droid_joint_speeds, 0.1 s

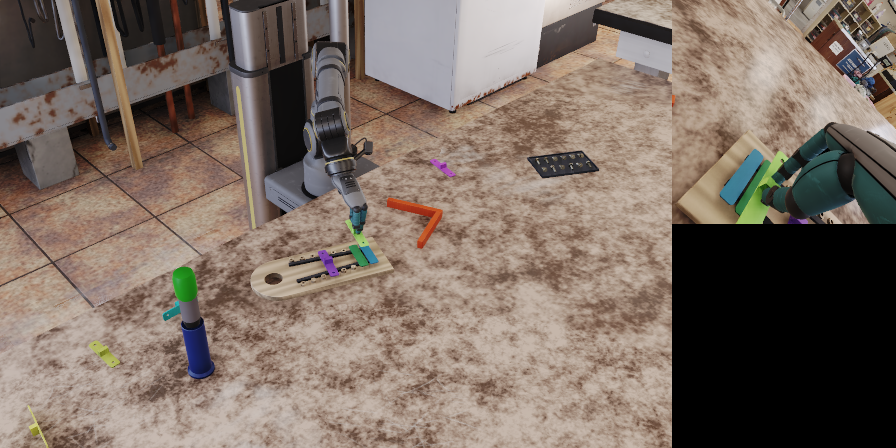R joints 20 13 -20 86 19 49 -25, 481 -267 75, -1 1 -100, 93 -37 -1, 0, tips 13 30 105, 13 47 106, 5 37 58. Torso joints 261. Base. Camera 1416 -1090 967, -63 52 -58, 65 76 -3

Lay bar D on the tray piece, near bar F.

[0.62, 0.61, 0.03, -0.75, 0.53, 0.39, -0.60, 1.00, 0.000, 0.000, 0.000, 0.000, 0.000, 0.000, 0.000, 0.000, 0.000, 0.000, 0.000, 0.000, 0.00]
